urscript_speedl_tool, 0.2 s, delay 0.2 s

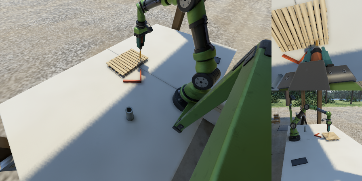R 36 383 711, 1 100 1, 69 -1 72, 33. Camera 1297, 0 80 59, 100 0 0

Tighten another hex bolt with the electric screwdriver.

speedl(in_tool([0.000, 0.000, 0.016, 0.00, 0.00, 0.00]), a=5)
rq_move(192)
